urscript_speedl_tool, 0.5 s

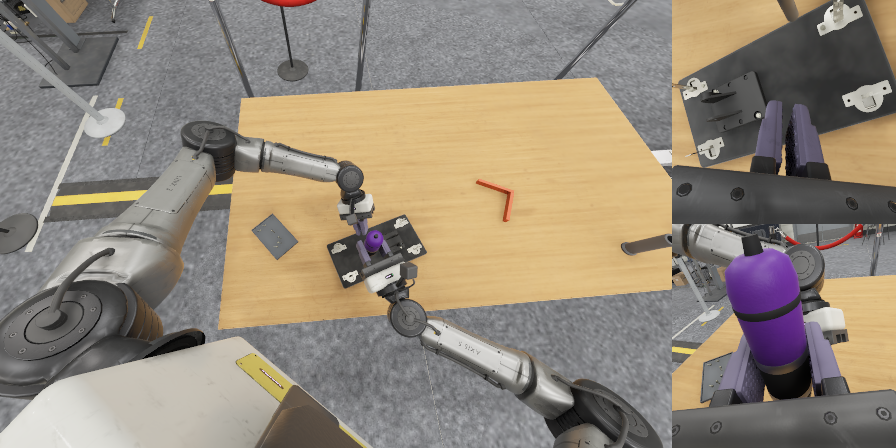R 79 508 151, -39 -2 92, 92 0 39, 36. L 79 645 239, 28 75 -60, -91 41 9, 8. Base. Head 34 68. Camera 1515, 0 93 37, 100 0 0

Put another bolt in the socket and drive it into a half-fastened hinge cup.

speedl(in_tool([0.066, 0.140, 0.099, 0.08, 0.01, 0.00]), a=5) # right
rq_move(254) # right
speedl(in_tool([0.020, 0.158, -0.065, -0.41, -0.37, 1.36]), a=5) # left
rq_move(231) # left
set_base([0.000, 0.000, 0.000])
set_head([0.00, 0.00])
